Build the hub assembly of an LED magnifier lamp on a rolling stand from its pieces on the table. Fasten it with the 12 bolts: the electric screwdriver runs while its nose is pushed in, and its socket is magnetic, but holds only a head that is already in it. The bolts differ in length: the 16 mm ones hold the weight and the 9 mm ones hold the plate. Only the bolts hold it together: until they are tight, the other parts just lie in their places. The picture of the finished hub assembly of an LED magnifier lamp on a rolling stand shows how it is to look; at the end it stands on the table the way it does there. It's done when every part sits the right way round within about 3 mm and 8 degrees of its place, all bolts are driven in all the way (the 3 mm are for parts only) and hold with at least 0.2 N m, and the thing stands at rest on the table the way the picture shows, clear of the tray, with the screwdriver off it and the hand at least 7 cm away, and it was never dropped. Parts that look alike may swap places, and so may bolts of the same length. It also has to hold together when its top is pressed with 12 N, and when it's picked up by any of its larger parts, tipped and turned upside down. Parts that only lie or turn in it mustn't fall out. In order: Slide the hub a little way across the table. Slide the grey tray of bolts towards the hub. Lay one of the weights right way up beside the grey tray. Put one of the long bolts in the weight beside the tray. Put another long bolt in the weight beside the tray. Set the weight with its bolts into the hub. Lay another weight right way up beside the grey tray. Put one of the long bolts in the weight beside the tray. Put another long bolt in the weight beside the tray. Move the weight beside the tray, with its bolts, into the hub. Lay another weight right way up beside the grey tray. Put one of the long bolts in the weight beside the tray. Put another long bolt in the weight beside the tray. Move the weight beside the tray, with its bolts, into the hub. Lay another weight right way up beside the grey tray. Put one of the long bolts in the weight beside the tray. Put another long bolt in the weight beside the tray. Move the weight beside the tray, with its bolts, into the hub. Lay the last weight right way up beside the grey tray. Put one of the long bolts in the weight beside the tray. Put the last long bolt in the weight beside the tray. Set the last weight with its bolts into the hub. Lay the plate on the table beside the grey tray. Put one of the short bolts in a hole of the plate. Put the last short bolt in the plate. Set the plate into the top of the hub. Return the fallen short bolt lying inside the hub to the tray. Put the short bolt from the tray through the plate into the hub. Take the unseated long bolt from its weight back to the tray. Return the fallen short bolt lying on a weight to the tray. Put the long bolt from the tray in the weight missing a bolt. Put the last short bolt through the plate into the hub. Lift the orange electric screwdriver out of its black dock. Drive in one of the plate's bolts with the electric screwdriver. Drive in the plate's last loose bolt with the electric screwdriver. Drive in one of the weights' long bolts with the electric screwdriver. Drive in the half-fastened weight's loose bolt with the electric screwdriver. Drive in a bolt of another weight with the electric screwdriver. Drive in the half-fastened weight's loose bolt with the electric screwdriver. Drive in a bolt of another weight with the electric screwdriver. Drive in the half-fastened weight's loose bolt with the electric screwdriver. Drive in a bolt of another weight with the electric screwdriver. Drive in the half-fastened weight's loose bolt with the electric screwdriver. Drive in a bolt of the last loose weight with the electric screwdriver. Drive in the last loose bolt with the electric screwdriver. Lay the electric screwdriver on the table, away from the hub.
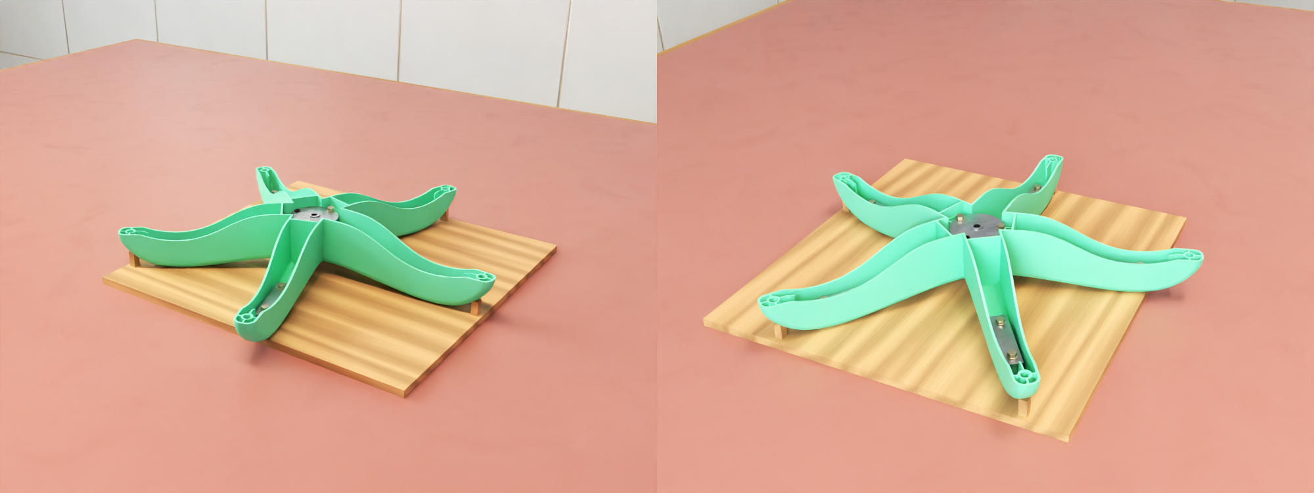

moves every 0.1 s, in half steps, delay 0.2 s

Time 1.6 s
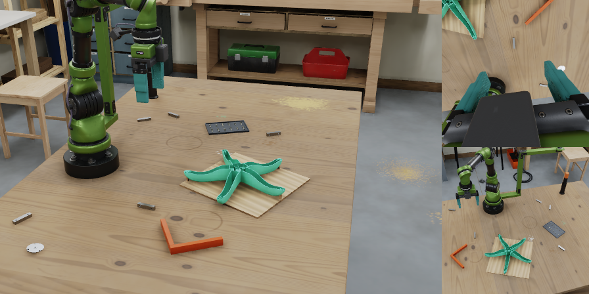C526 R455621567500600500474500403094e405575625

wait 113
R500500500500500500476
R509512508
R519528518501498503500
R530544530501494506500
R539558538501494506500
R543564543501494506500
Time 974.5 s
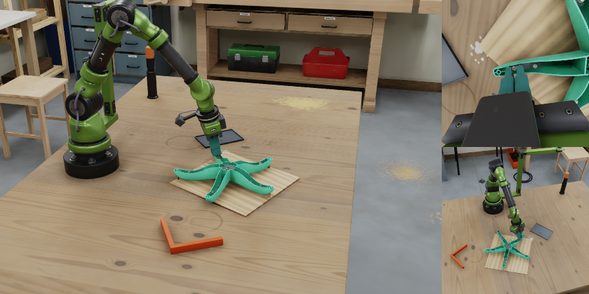C526 R495696637517597516524511404006e432583625

hold
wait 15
R499500497
hold
hold
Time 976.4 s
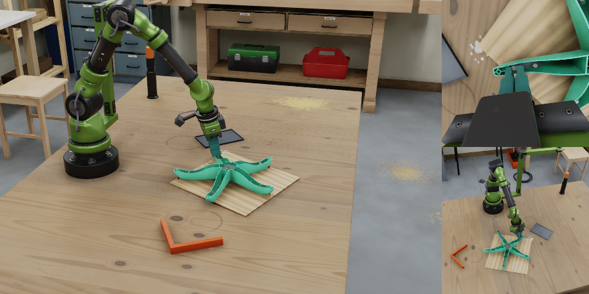C526 R495697637517597516524511404006e432583625

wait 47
R502500501
hold
hold
hold
hold
hold
hold
hold
hold
hold
hold
hold
hold
hold
hold
hold
hold
hold
hold
hold
hold
hold
hold
hold
hold
hold
hold
hold
hold
hold
hold
hold
hold
hold
hold
hold
hold
hold
hold
hold
hold
hold
hold
hold
hold
hold
hold
R499502502
hold
hold
hold
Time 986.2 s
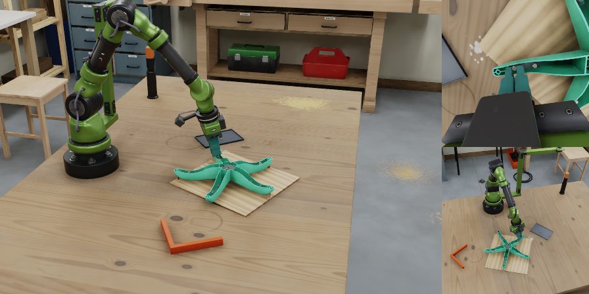C526 R495697637517597516524511404006e432584625

hold
hold
hold
hold
hold
hold
hold
hold
R500502500
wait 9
R500502500
hold
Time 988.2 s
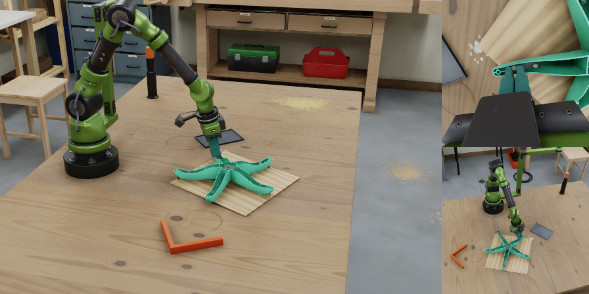C526 R495697637517597516524511404006e432584625

hold
hold
hold
hold
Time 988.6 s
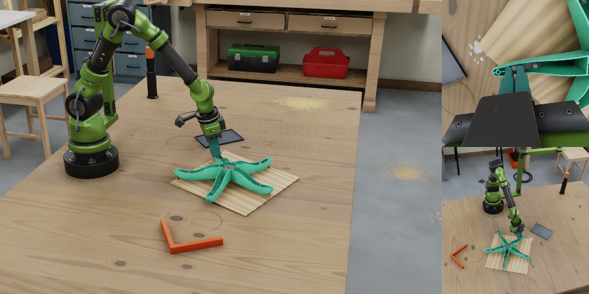C526 R495697637517597516524511404006e432584625

hold
hold
hold
hold
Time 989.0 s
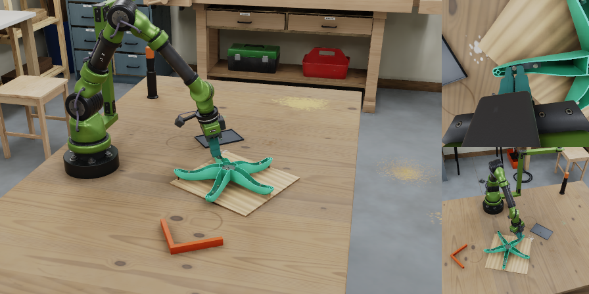C526 R495697637517597516524511404006e432584625

hold
hold
hold
hold
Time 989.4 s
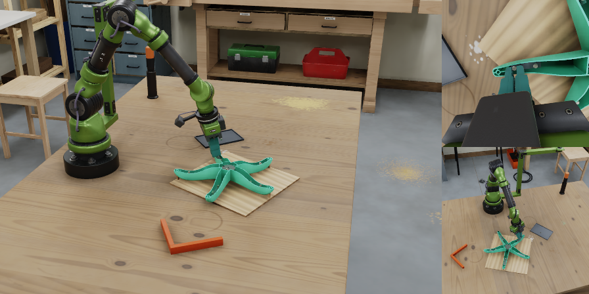C526 R495697637517597516524511404006e432584625

hold
hold
hold
hold
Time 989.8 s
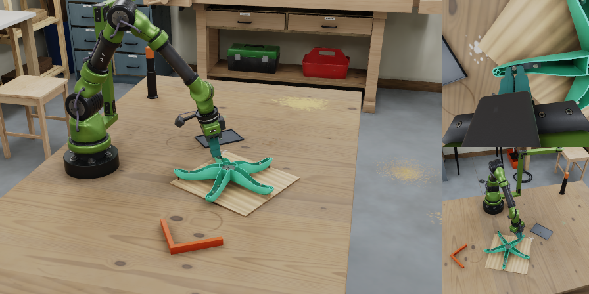C526 R495697637517597516524511404006e432584625

hold
hold
hold
hold
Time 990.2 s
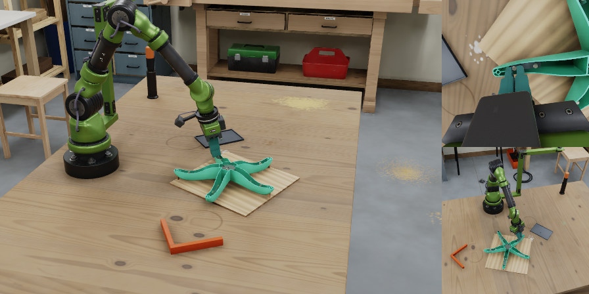C526 R495697637517597516524511404006e432584625

hold
hold
hold
hold
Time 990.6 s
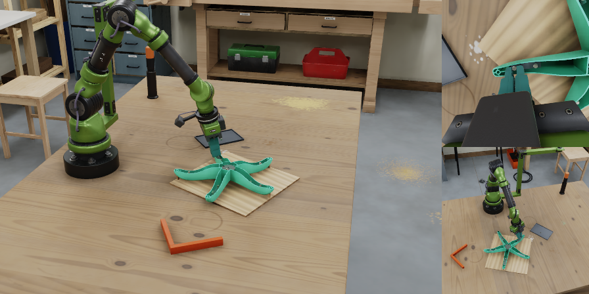C526 R495697637517597516524511404006e432584625

hold
hold
hold
hold
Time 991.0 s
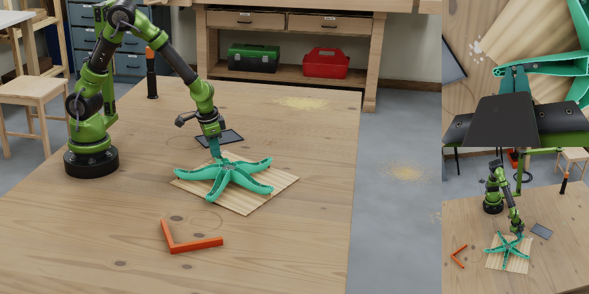C526 R495697637517597516524511404006e432584625

hold
hold
hold
hold
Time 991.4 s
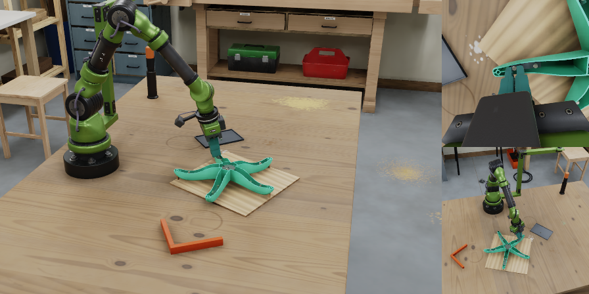C526 R495697637517597516524511404006e432584625

hold
hold
hold
hold
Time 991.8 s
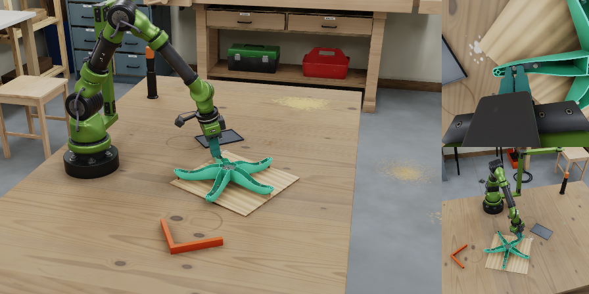C526 R495697637517597516524511404006e432584625

hold
hold
hold
hold
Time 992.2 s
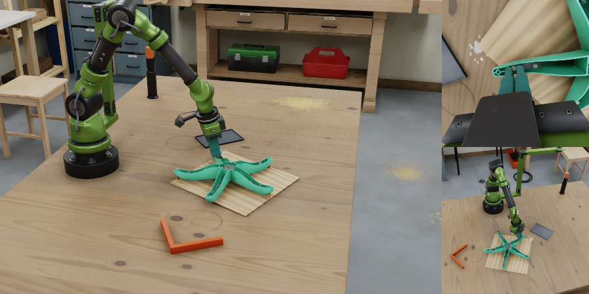C526 R495697637517597516524511404006e432584625

hold
hold
hold
hold
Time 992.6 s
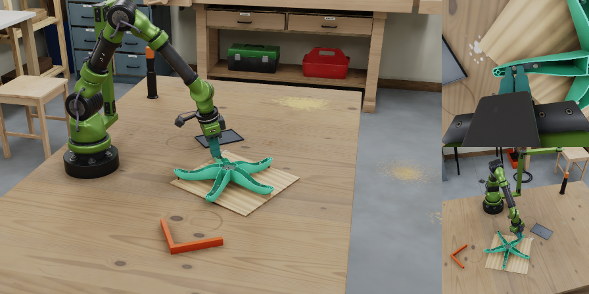C526 R495697637517597516524511404006e432584625

R500500500
hold
R501500498498500499500
hold
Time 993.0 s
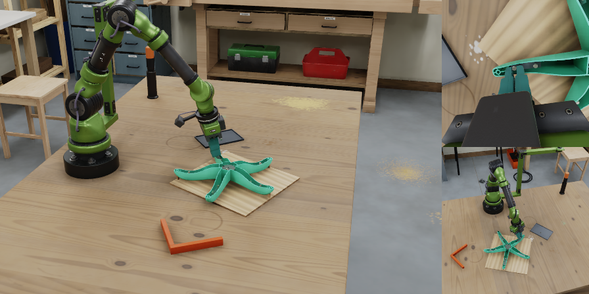C526 R495697637517597516524511404006e432584625

R501500498498500499500
R501500498
R501500498497500501500
hold
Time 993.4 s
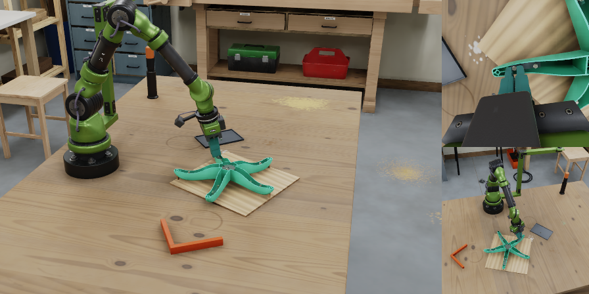C526 R495697637517597515524510403006e432584625

R501500498498500499500
hold
hold
hold
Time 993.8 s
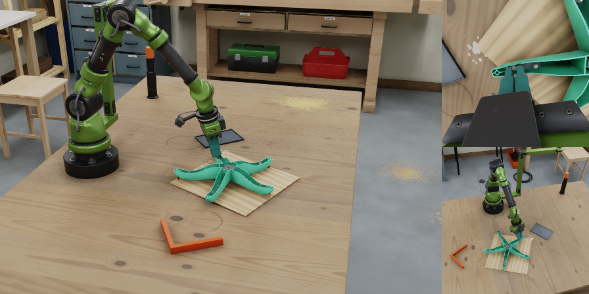C526 R495697636518598513524509403006e432583626

hold
hold
hold
hold
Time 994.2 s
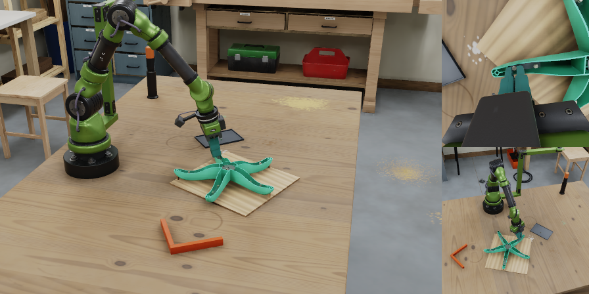C526 R495697636518598513524509403006e432583626

hold
hold
hold
hold
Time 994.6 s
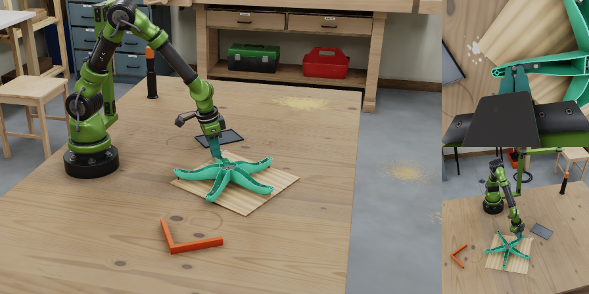C526 R495697636518598513524509403006e432583626

hold
hold
hold
hold
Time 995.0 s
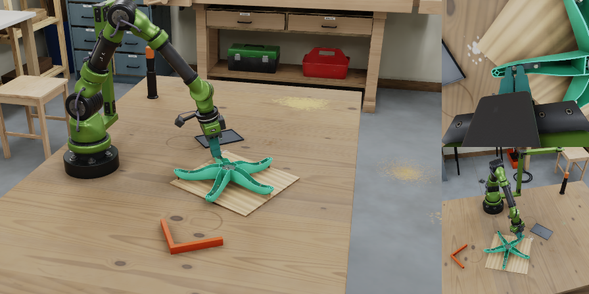C526 R495697636518598513524509403006e432583626

hold
hold
hold
hold
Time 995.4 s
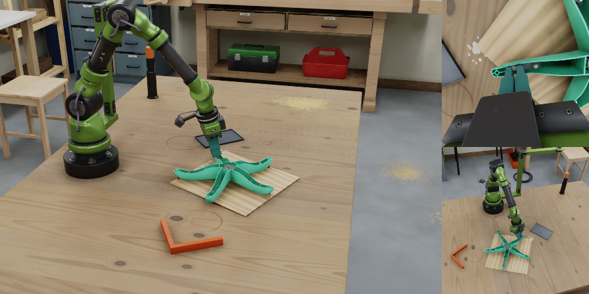C526 R495697636518598513524509403006e432583626

hold
hold
hold
hold
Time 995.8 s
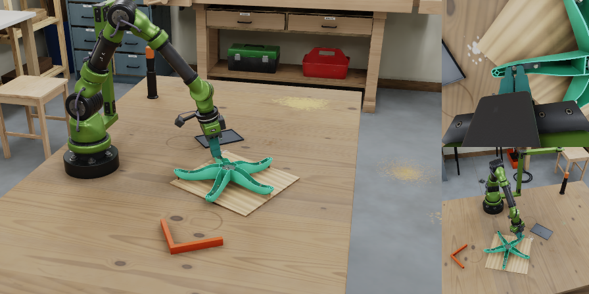C526 R495697636518598513524509403006e432583626

hold
hold
hold
hold
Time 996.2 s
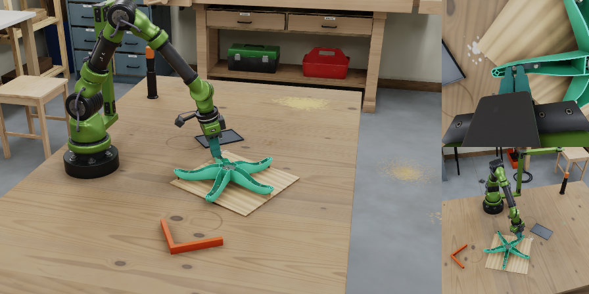C526 R495697636518598513524509403006e432583626

hold
hold
hold
hold
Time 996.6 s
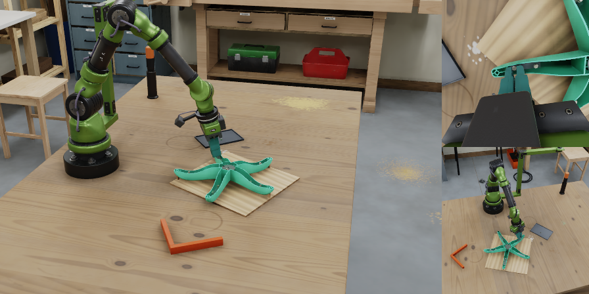C526 R495697636518598513524509403006e432583626

hold
hold
hold
hold
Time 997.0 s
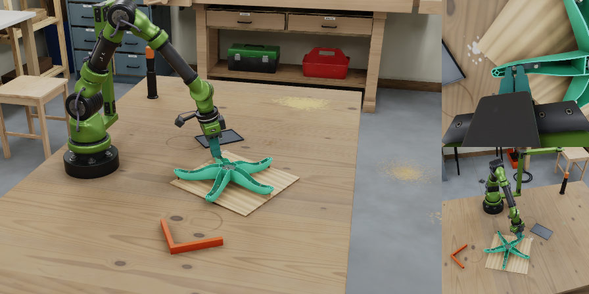C526 R495697636518598513524509403006e432583626

hold
hold
hold
hold
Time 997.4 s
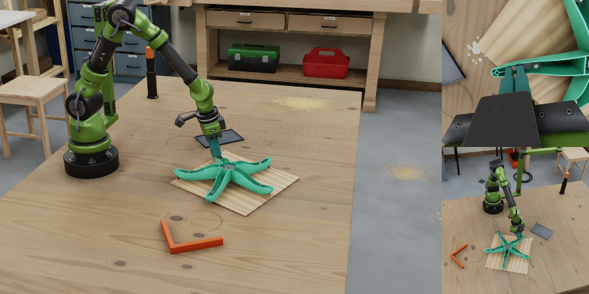C526 R495697636518598513524509403006e432583626

hold
hold
hold
hold
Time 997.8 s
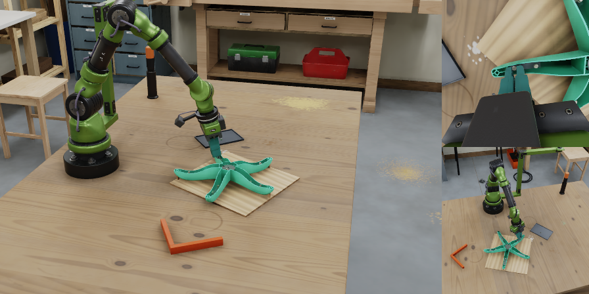C526 R495697636518598513524509403006e432583626

hold
hold
hold
hold
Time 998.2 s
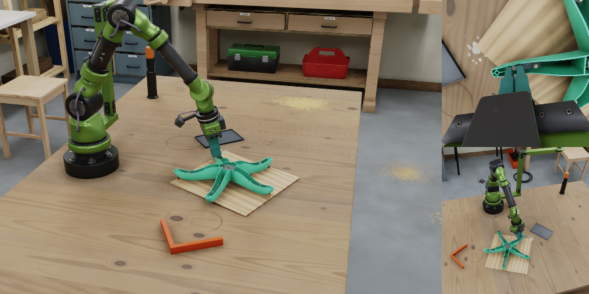C526 R495697636518598513524509403006e432583626

hold
hold
hold
hold
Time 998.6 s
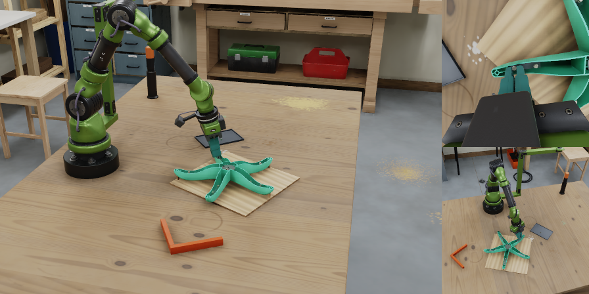C526 R495697636518598513524509403006e432583626

hold
R498500499498500499500
hold
R501500498497500501500
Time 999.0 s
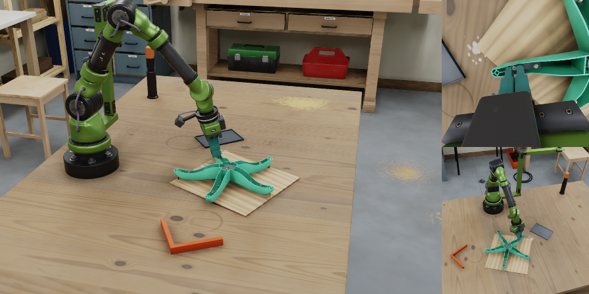C526 R495697636518598513524509403006e432583626

R501500498
R499500497498500499500
R499500497498500499500
hold
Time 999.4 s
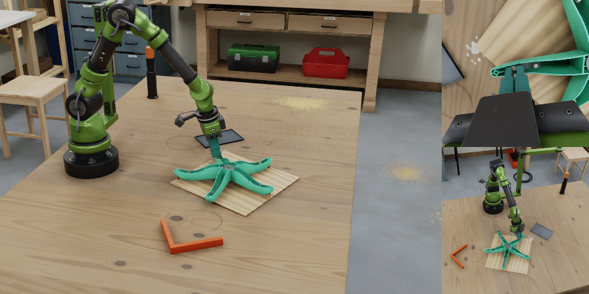C526 R495697636518598512524507403006e432583626

hold
hold
hold
hold
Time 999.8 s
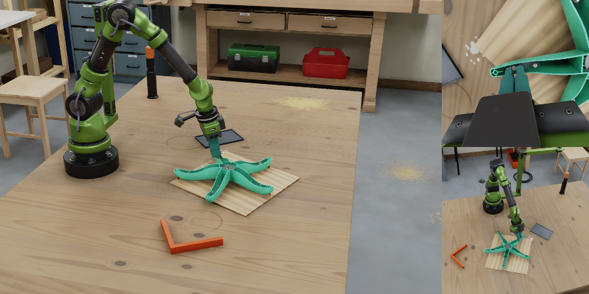C526 R495697636518598511524507403006e432583627

hold
hold
hold
hold
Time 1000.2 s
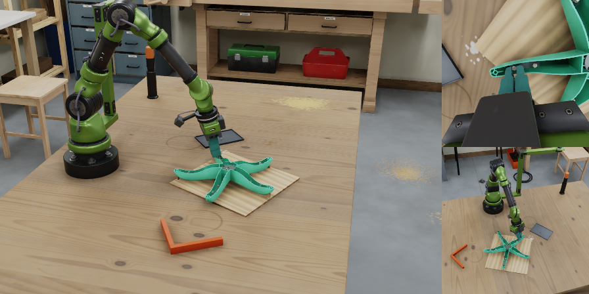C526 R495697636518598511524507403006e432583627

hold
hold
hold
hold
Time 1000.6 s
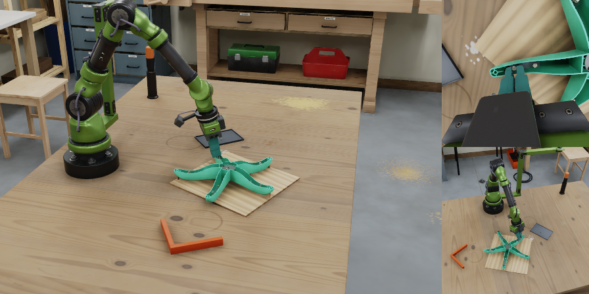C526 R495697636518598511524507403006e432583627

hold
hold
hold
hold
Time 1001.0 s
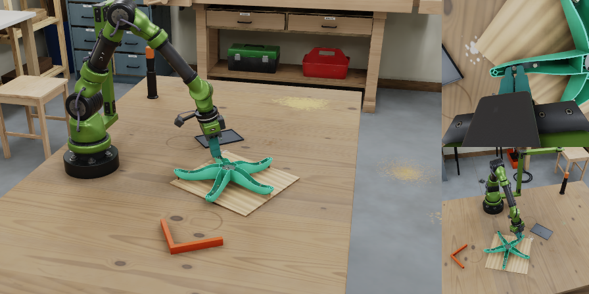C526 R495697636518598511524507403006e432583627

hold
hold
hold
hold
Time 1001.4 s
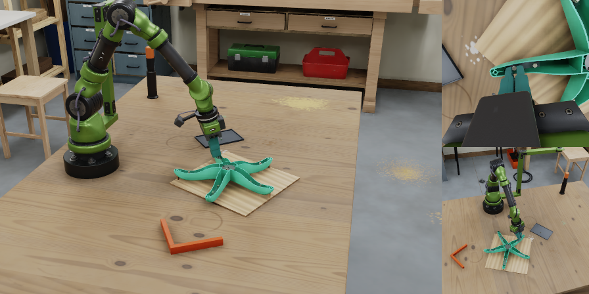C526 R495697636518598511524507403006e432583627

hold
hold
hold
hold
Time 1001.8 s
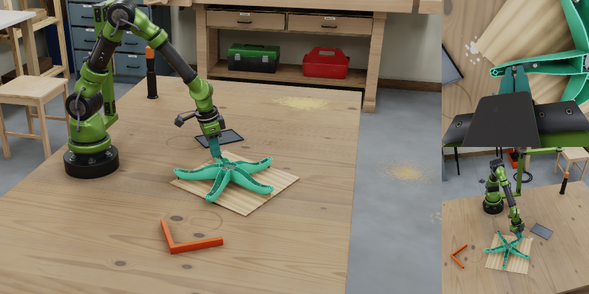C526 R495697636518598511524507403006e432583627

hold
hold
hold
hold
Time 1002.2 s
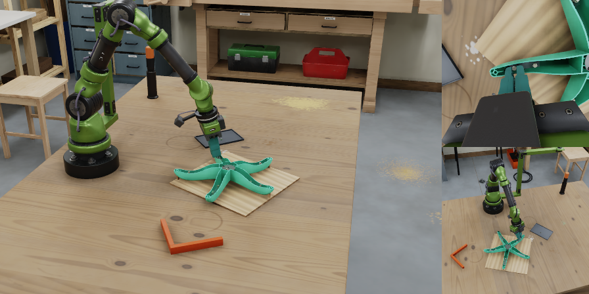C526 R495697636518598511524507403006e432583627

hold
hold
hold
hold
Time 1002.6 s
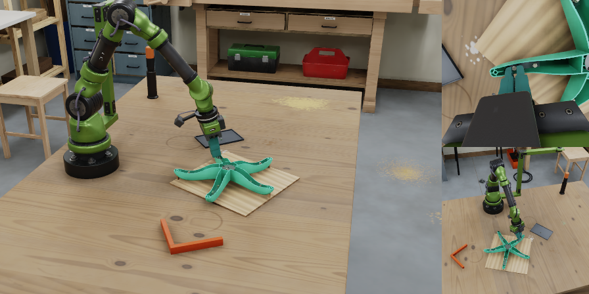C526 R495697636518598511524507403006e432583627

hold
hold
hold
hold
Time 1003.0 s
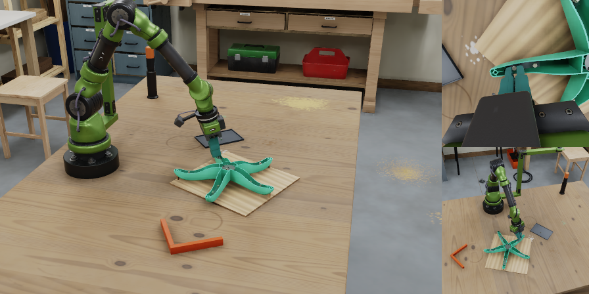C526 R495697636518598511524507403006e432583627

hold
hold
hold
hold
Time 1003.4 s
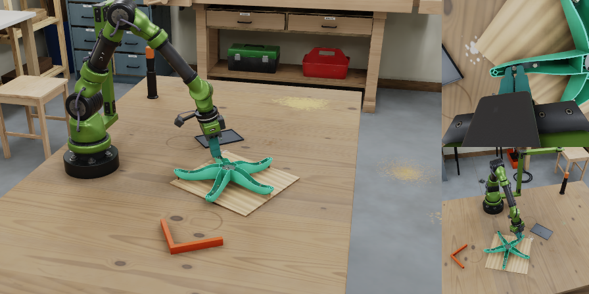C526 R495697636518598511524507403006e432583627

hold
hold
hold
hold
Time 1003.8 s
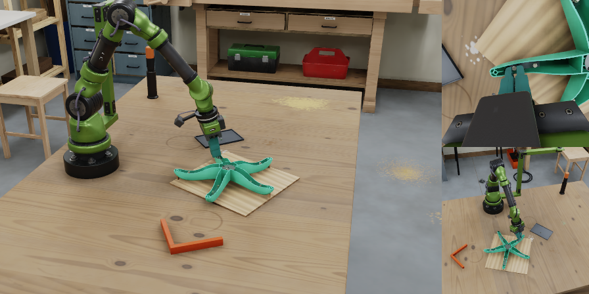C526 R495697636518598511524507403006e432583627

hold
hold
hold
hold
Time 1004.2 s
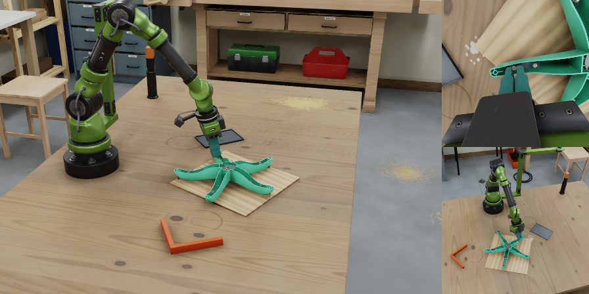C526 R495697636518598511524507403006e432583627

hold
hold
hold
hold
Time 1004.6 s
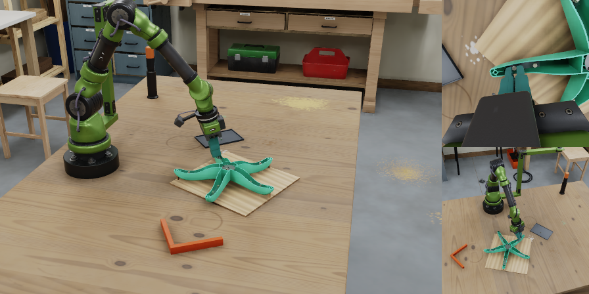C526 R495697636518598511524507403006e432583627

hold
R500500500499500497500
R500498500500500493500
R501496503502500494500
